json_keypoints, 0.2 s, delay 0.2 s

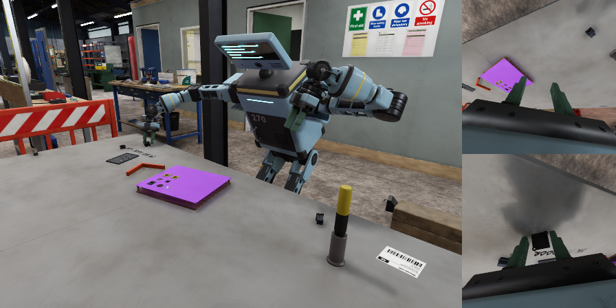R 449 -673 25, 38 28 -88, -51 86 6, 43. L 422 359 293, 36 -22 -91, 52 86 0, 49. Base. Camera 1261 911 523, -66 -68 -32, -72 70 0
{"right": {"points": [403.3, -706.3, 131.1, 464.8, -699.9, 23.5, 432.8, -645.5, 27.0]}, "left": {"points": [379.4, 385.0, 402.3, 440.1, 388.5, 293.2, 404.3, 329.3, 293.3]}, "base": [0.0, 0.0, 0.000]}

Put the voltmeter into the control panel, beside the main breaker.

{"right": {"points": [403.1, -705.6, 126.5, 464.9, -699.5, 19.0, 433.0, -645.1, 22.4]}, "left": {"points": [379.4, 385.2, 402.2, 440.1, 388.6, 293.1, 404.3, 329.4, 293.3]}, "base": [0.0, -0.2, 0.000]}
